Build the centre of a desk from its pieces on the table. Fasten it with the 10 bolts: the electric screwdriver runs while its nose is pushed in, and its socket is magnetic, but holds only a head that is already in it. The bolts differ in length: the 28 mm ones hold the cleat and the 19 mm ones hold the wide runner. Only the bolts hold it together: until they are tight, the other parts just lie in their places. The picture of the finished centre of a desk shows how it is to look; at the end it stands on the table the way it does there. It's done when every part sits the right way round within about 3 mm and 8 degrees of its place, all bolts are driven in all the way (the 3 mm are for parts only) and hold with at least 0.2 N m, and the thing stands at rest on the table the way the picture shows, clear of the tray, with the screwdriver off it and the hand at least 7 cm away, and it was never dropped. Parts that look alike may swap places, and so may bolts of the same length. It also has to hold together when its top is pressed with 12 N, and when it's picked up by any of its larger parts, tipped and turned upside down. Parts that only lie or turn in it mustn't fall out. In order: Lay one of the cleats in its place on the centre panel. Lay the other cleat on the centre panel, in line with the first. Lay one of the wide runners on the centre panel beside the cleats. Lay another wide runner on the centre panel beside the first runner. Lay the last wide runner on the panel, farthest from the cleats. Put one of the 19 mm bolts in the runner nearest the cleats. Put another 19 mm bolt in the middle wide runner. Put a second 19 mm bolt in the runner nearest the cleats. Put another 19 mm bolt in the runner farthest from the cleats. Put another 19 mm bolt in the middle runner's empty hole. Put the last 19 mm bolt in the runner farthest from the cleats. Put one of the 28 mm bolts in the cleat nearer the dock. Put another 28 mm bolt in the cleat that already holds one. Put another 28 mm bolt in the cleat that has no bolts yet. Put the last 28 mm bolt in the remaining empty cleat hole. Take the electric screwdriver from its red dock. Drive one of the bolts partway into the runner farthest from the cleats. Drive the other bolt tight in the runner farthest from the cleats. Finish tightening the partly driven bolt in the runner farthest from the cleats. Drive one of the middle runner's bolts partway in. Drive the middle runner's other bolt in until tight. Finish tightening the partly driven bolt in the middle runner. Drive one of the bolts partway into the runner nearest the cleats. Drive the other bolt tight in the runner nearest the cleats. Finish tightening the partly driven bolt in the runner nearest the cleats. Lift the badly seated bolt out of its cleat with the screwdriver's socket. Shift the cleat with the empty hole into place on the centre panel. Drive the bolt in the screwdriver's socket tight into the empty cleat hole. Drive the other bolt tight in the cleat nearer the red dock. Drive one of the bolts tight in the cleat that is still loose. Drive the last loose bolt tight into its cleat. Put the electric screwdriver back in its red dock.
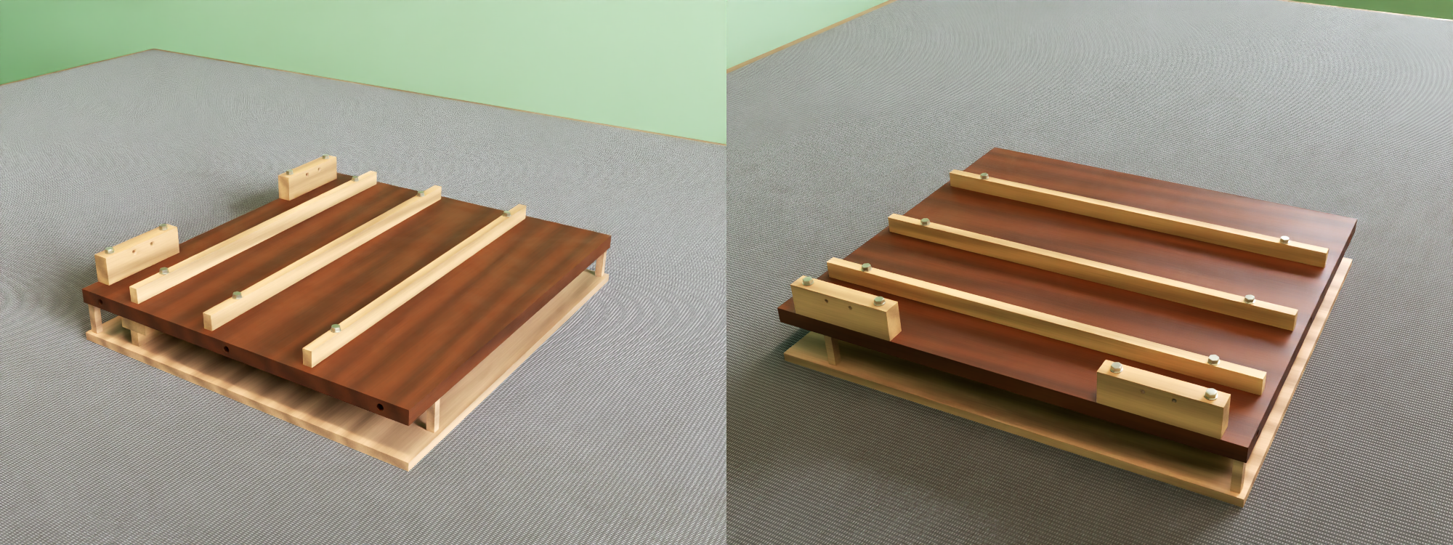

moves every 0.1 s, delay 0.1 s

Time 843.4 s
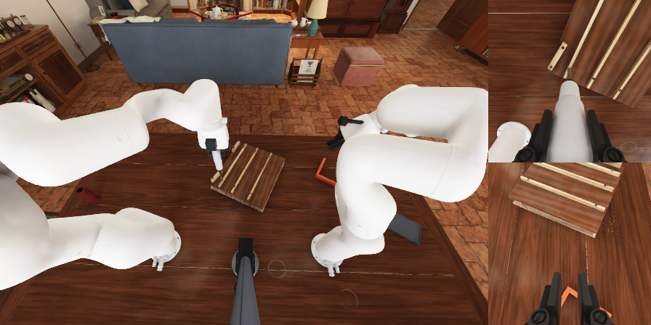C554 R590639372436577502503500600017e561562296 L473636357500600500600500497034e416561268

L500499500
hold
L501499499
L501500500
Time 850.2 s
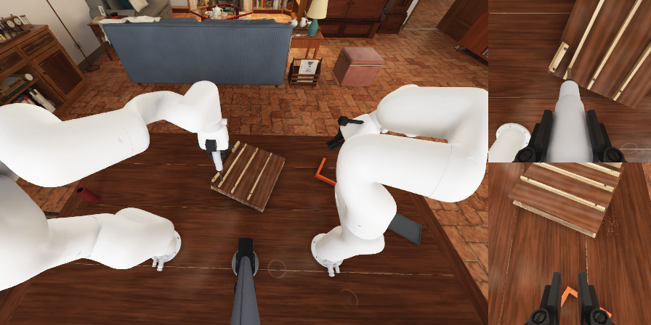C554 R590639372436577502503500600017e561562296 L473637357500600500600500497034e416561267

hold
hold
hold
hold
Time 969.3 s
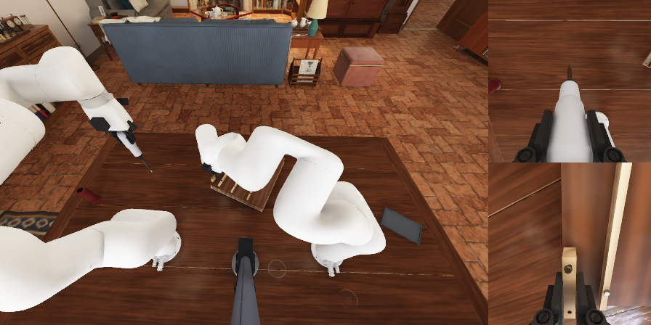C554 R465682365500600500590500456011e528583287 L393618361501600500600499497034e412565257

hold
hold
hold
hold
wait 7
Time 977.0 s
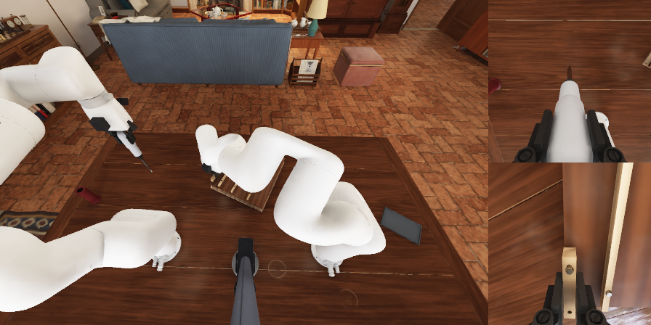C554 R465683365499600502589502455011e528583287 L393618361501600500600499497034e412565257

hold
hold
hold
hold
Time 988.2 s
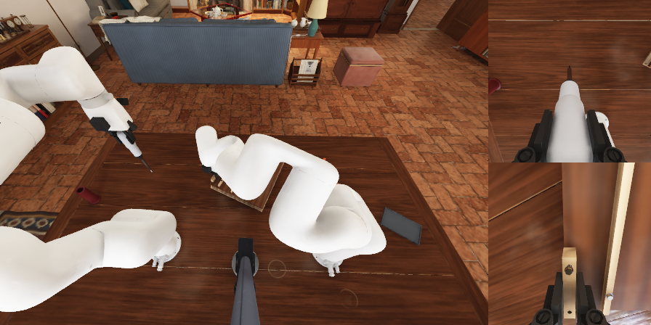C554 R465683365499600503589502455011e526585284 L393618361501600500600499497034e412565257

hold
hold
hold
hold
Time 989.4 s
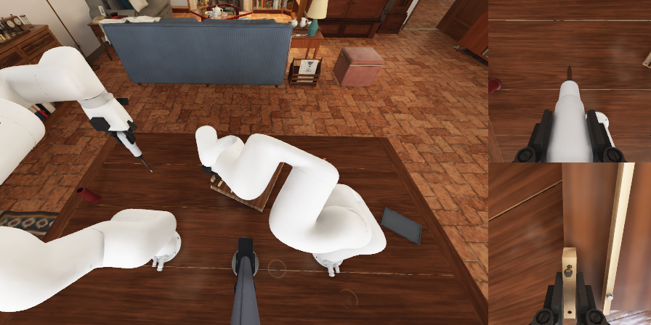C554 R465683365499600503589502455011e526585284 L393618361501600500600499497034e412565257

hold
hold
hold
hold
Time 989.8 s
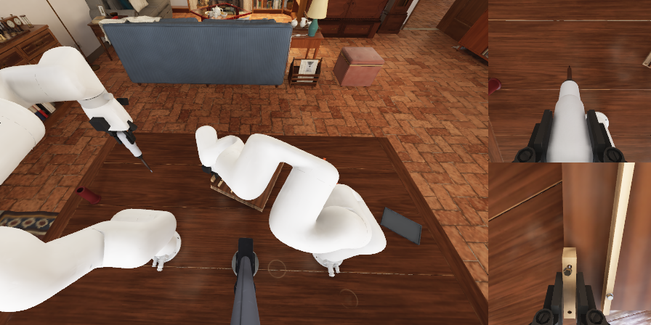C554 R465683365499600503589502455011e526585284 L393618361501600500600499497034e412565257

hold
hold
hold
hold
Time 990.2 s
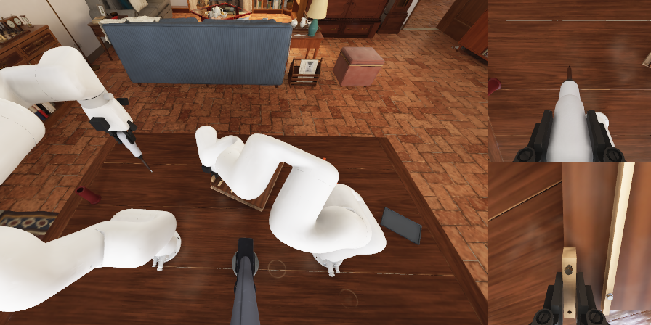C554 R465683365499600503589502455011e526585284 L393618361501600500600499497034e412565257

hold
hold
hold
hold
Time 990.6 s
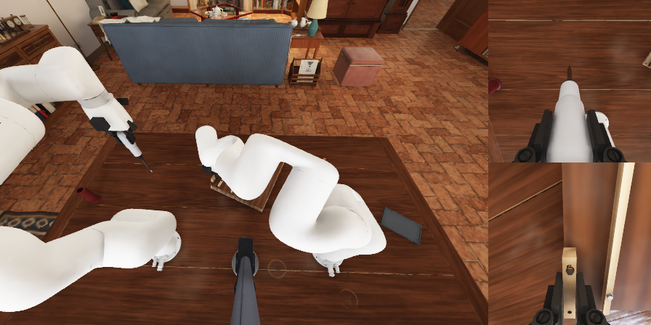C554 R465683365499600503589502455011e526585284 L393618361501600500600499497034e412565257

R499503498499499500515
hold
hold
R500502499
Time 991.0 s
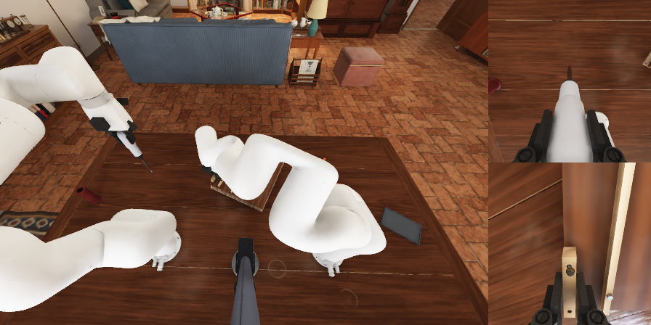C554 R465684365500600502590501456016e525586284 L393618361501600500600499497034e412565257

hold
hold
hold
R499495499
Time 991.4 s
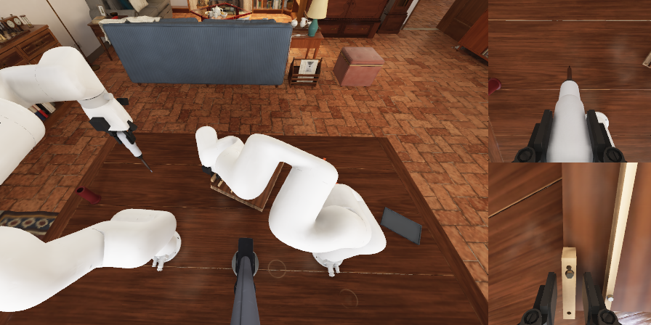C554 R465684365499600502590502456026e525586284 L393618361501600500600499497034e412565257

R499488500
R499480501
R501475501
R500476500
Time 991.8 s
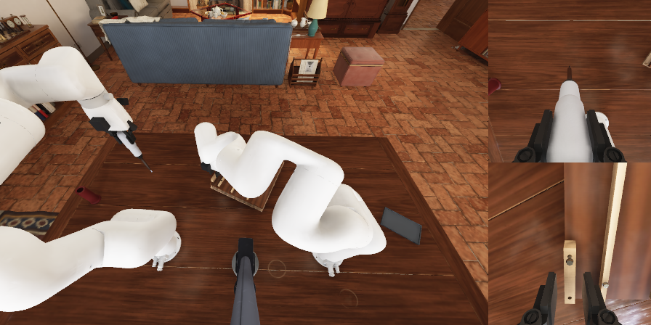C554 R465678365499600502590502456026e527584284 L393618361501600500600499497034e412565257

R500482500
R501491499
R500497499500500500500
hold
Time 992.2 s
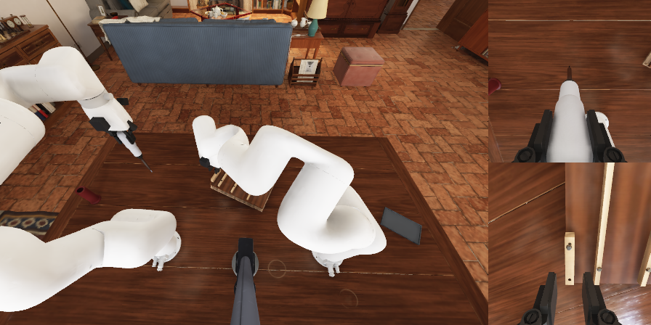C554 R465672365499600502590502456026e529581283 L393618361501600500600499497034e412565257

hold
hold
hold
hold
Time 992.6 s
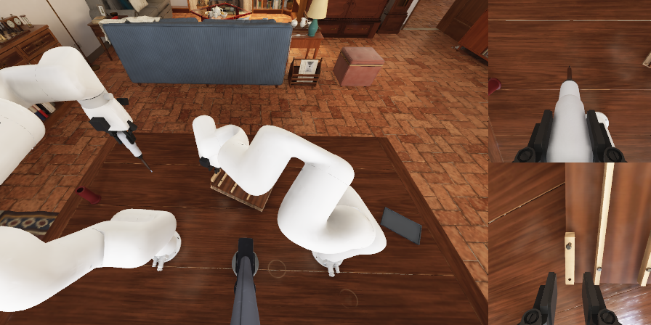C554 R465672365499600502590502456026e529581283 L393618361501600500600499497034e412565257

hold
hold
hold
hold
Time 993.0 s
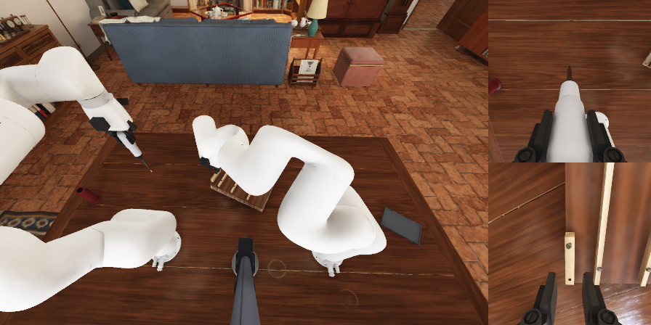C554 R465672365499600502590502456026e529581283 L393618361501600500600499497034e412565257

hold
hold
hold
hold
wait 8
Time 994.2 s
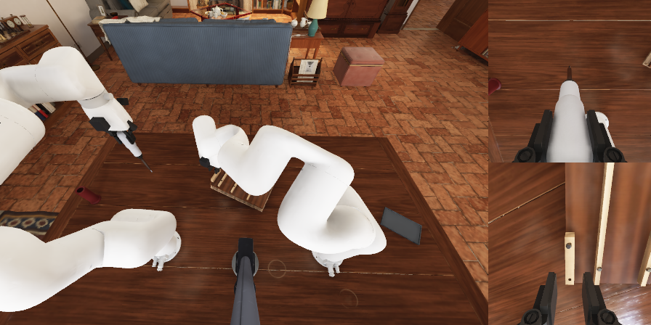C554 R465672365499600502590502456026e529581283 L393618361501600500600499497034e412565257

hold
hold
hold
hold
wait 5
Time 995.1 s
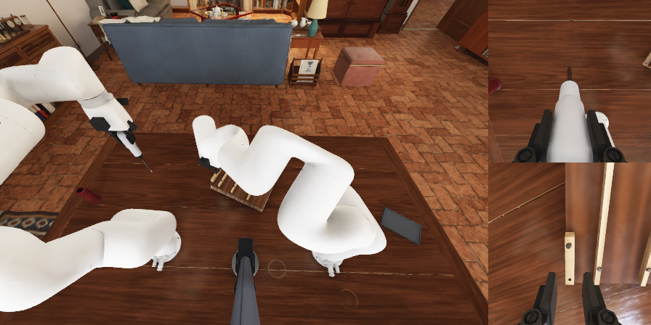C554 R465672365499600502590502456026e529581283 L393618361501600500600499497034e412565257

hold
hold
hold
hold
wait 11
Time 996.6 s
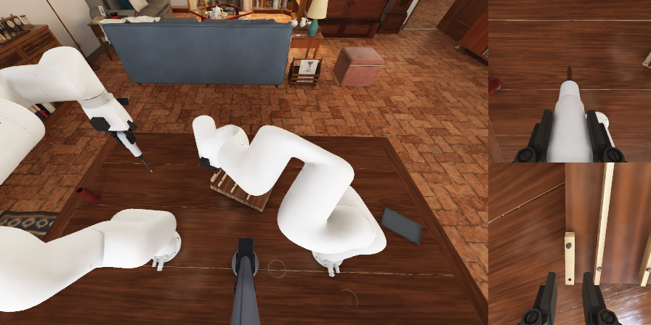C554 R465672365499600502590502456026e529581283 L393618361501600500600499497034e412565257

hold
hold
hold
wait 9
R500497500
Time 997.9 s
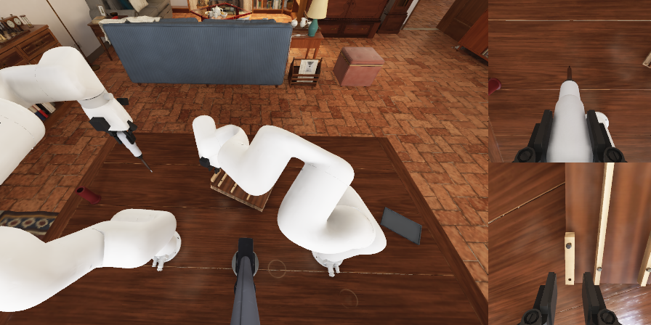C554 R465672365499600502590502456026e529581283 L393618361501600500600499497034e412565257

R501492501
R500485501
R500481500
R499480498
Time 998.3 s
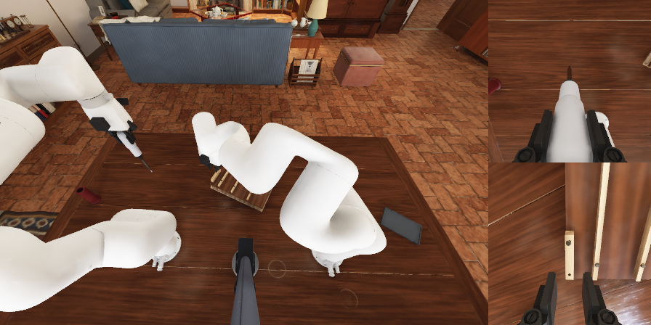C554 R465667365499600502590502456026e530580283 L393618361501600500600499497034e412565257

R500484499
R501489500 L504499500
L510499501
L521499504
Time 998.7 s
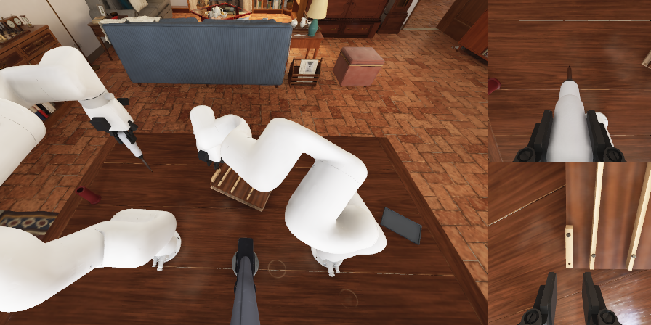C554 R465661365499600502590502456026e533578283 L394618361501600500600499497034e412565257

L534499507
L545499507
L549499505
L550498504
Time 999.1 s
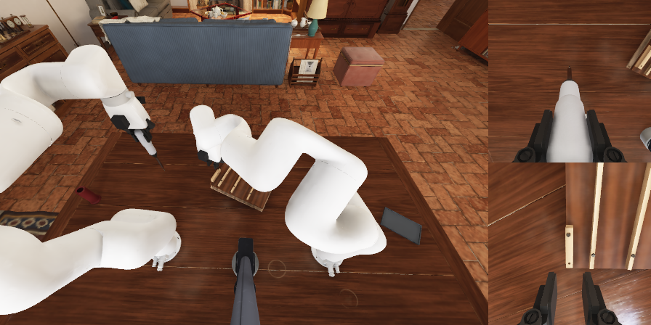C554 R465661365499600502590502456026e533578283 L410618364500600500600500497034e413565258

L549500502
L549500501
L548500498
L536499498
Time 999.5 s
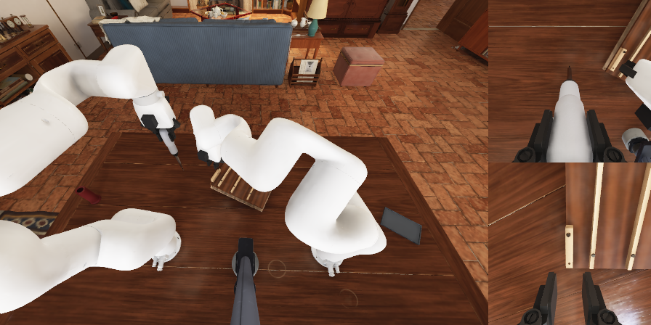C554 R465661365499600502590502456026e533578283 L431618365500600500600500497034e413564259

L516498499
hold
hold
hold
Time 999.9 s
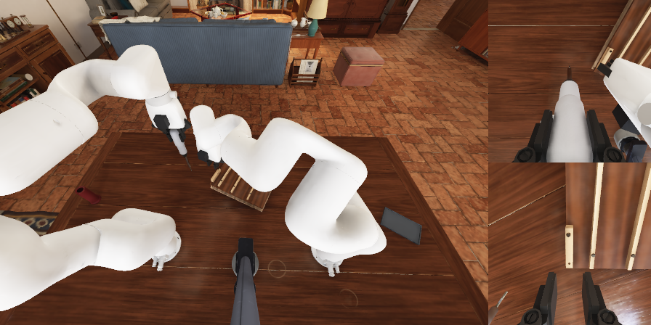C554 R465661365499600502590502456026e533578283 L438618364501600500600499497034e413563261

hold
hold
hold
hold
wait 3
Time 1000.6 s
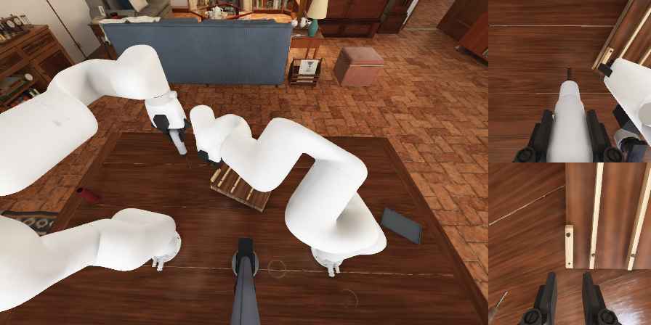C554 R465661365499600502590502456026e533578283 L438618364501600500600499497034e413563260

hold
hold
hold
hold
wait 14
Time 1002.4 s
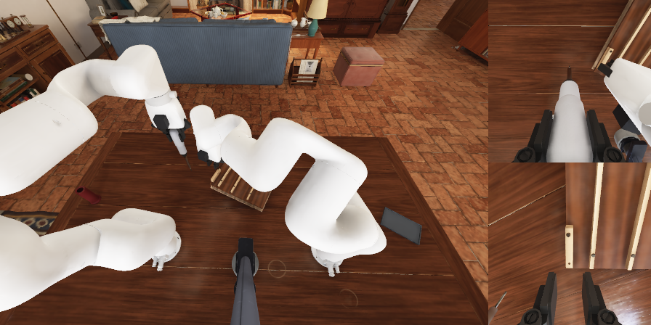C554 R465661365499600502590502456026e533578283 L438618364501600500600499497034e413563260

hold
hold
hold
hold
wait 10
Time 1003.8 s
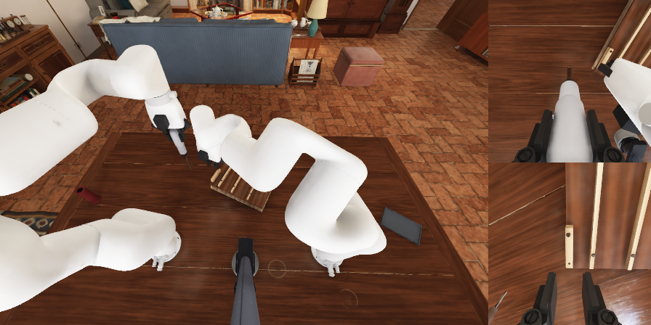C554 R465661365499600502590502456026e533578283 L438618364501600500600499497034e413563260

hold
hold
hold
hold
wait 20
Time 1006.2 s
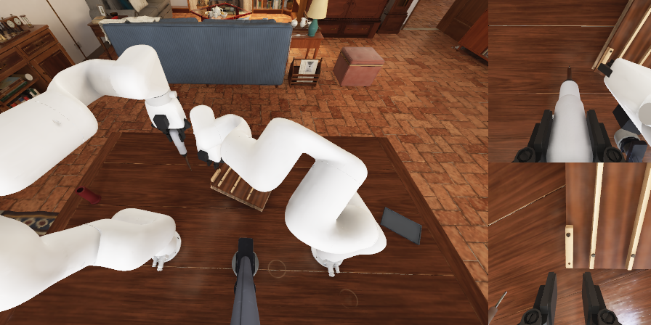C554 R465661365499600502590502456026e533578283 L438618364501600500600499497034e413563260

hold
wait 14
R504499500500504500500
R509499501500510500500
R518497502500519500500
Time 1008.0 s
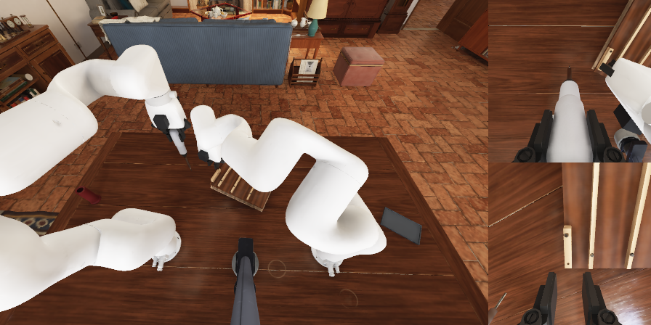C554 R466661365499600502588502452026e533578282 L438618364501600500600499497034e413563260

R527495502500526500500
R532494502500530500500
R534494502500533500500
R534493502500534500500
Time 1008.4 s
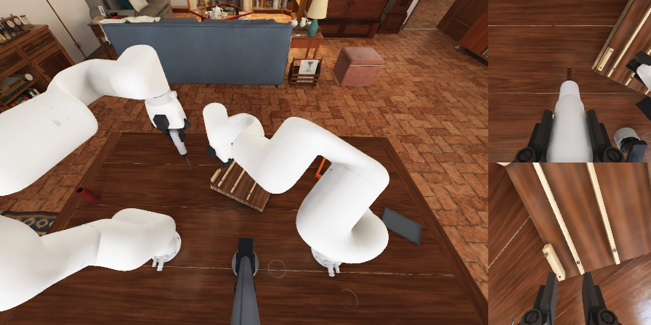C554 R478659365500600502562502421026e537575279 L438618364501600500600499497034e413563260

R534494501500534499500
R534495501499533499500
R535496502499533499500
R536496503500534500500
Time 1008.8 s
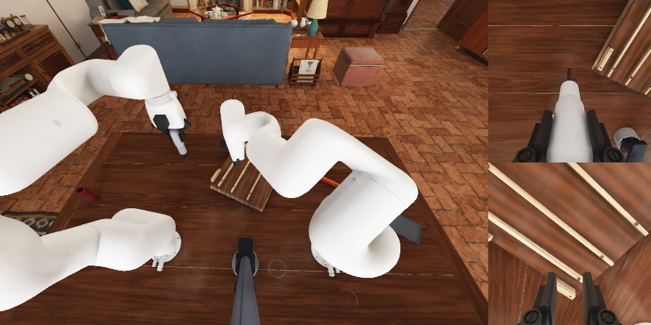C554 R493656366501600502515502401026e541572273 L438618364501600500600499497034e413563260

R535495502500533500500e498505485
R535494502500533499500
R535494503500533499500
R535494504499534499500
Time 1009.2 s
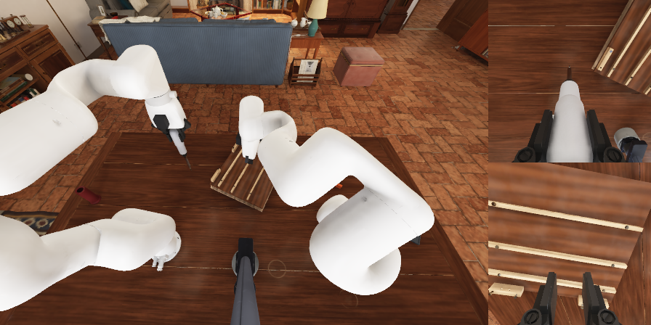C554 R508654367502600502465502406026e541573267 L438618364501600500600499497034e413563260

R534494505499533500500e492508495
R534495503500534500500
R534495500500534500500
R535493500500534500500e491509496
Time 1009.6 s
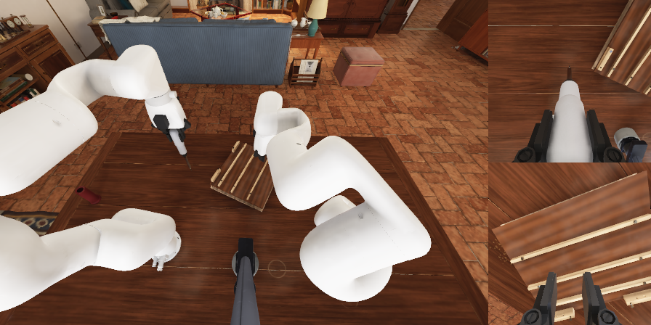C554 R523652369502600500423502436026e538577264 L438618364501600500600499497034e413563260

R534493501499534500500
R535494501499534500500e489509502
R535494501500533499500
R535494502500533499500
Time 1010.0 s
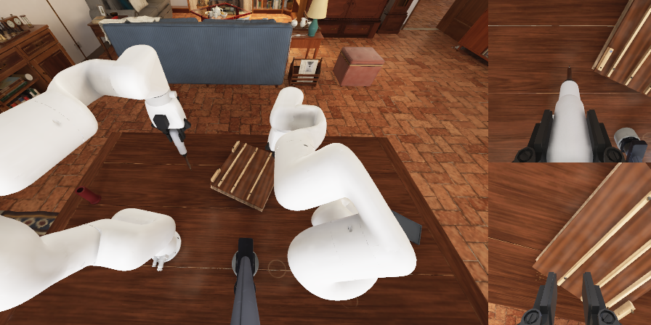C554 R538649369502600499402502482026e534580263 L438618364501600500600499497034e413563260

R534493503499533500500e489507511
R534494502498533501500
R533494501497533502500
R533496500495532504500e497497523
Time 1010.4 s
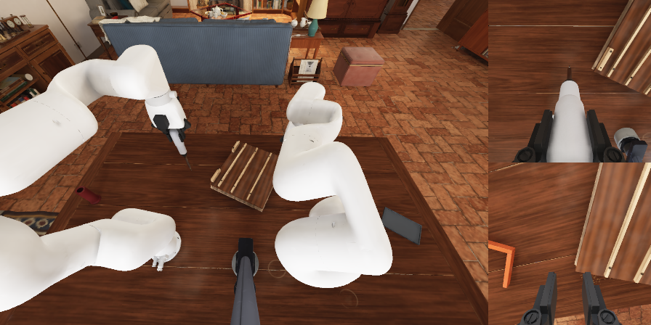C554 R553646370500600497405501531026e530583267 L438618364501600500600499497034e413563260

R533496500493532506500
R530496500490529509500
R530494502489529511500e516481539
R528494502490528513500
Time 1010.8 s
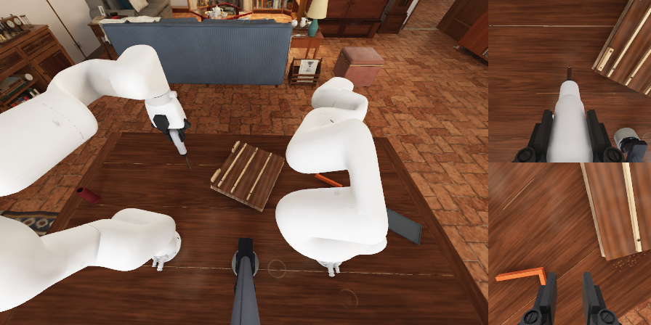C554 R567644370485598488430498572026e531579279 L438618364501600500600499497034e413563260

R527493503490528515500
R528493504492528517500e532480531
R527494504494528518500
R524494504495526517500
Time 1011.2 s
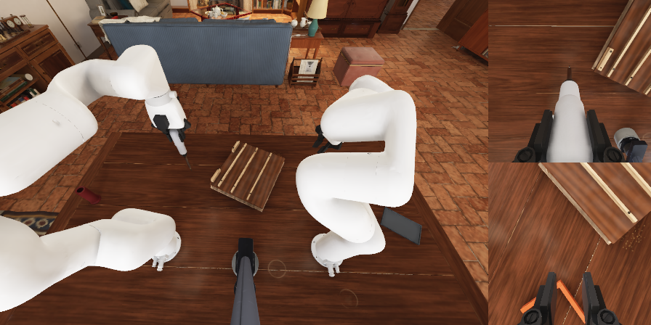C554 R579641371457590487466498594026e542571294 L438618364501600500600499497034e413563260

R523494503496526516500e528488514
R516496502497518512500
R512498500498512508500
R506499500500506504500
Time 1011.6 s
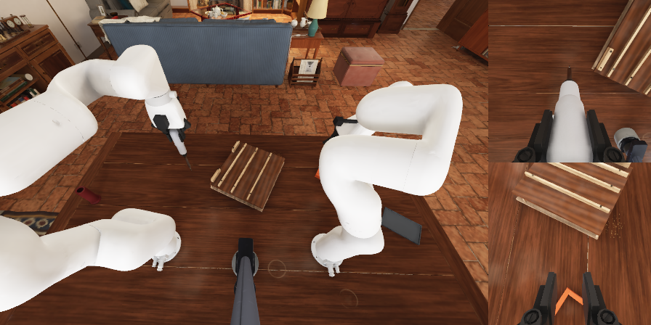C554 R588639372437578500499500600026e554566299 L438618364501600500600499497034e413563260

hold
hold
hold
hold
hold
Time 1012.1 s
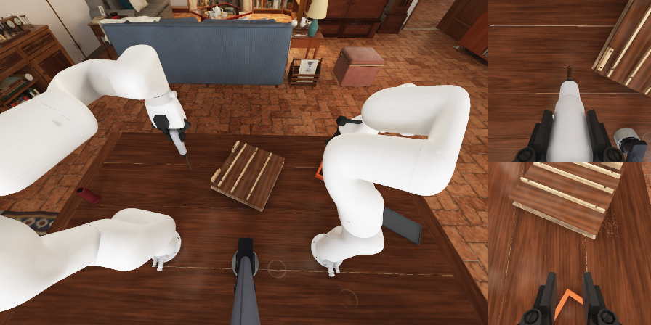C554 R588639372436576502503500600026e556565300 L438618364501600500600499497034e413563260

hold
hold
hold
hold
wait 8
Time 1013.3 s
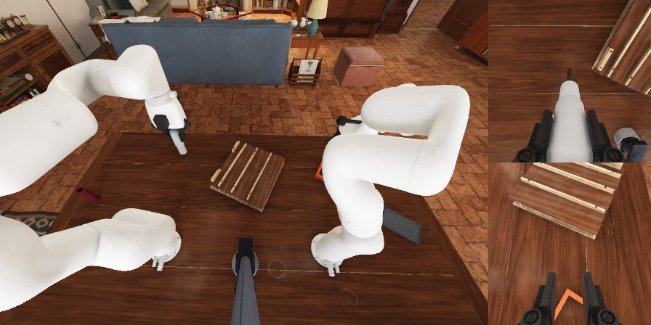C554 R588639372436576502502500600026e556565300 L438618364501600500600499497034e413563260

hold
hold
hold
hold
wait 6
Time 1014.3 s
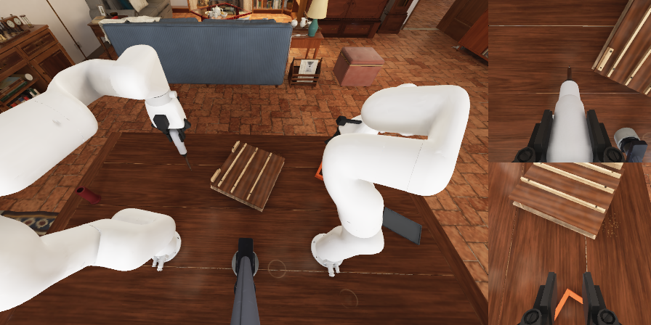C554 R588639372436576502502500600026e556565300 L438618364501600500600499497034e413563260

hold
hold
hold
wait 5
L500497500
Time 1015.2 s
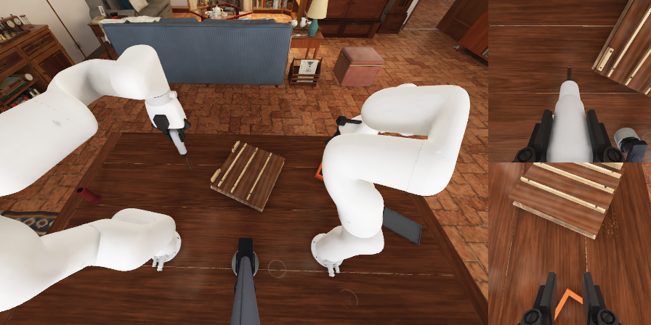C554 R588639372436576502502500600026e556565300 L438618364501600500600499497034e413563260

L502496499
L507497498
L515500497
L525500494
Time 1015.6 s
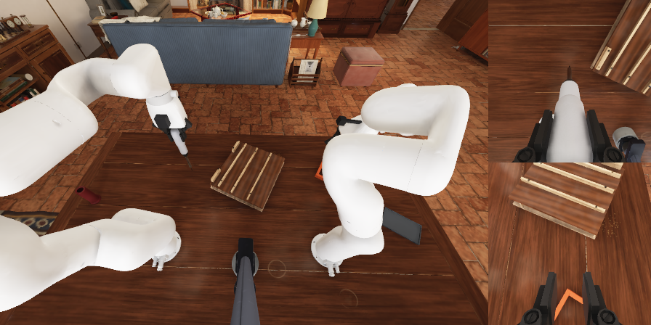C554 R588639372436576502502500600026e556565300 L440617363501600500600499497034e413563260

L533500491
L535500490
L534501491
L529504493
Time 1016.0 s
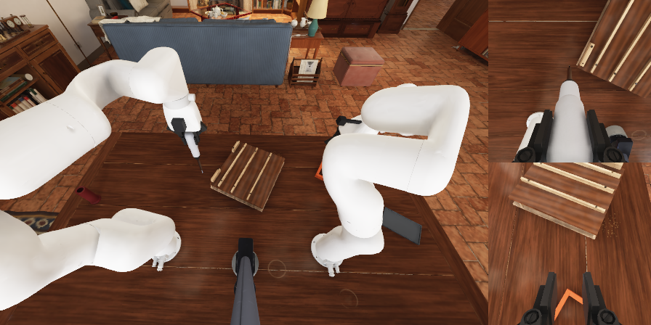C554 R588639372436577502502500600026e556565300 L454618360500600500600500497034e414563261

L523509495
L513514497499500500500
L506516498
L501512500
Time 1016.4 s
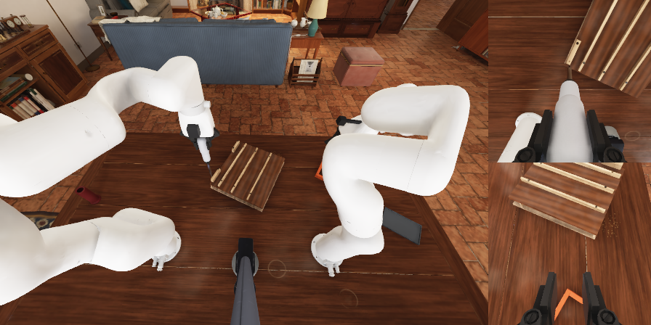C554 R588639372436577502502500600026e556565300 L462623358500600499600500497034e415562263

L500508500
L500504500
hold
hold
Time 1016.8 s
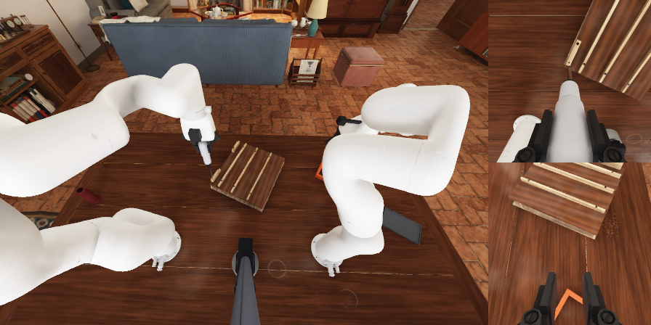C554 R588639372436576502502500600026e556565300 L462626358500600499600500497034e415562263

hold
hold
hold
hold
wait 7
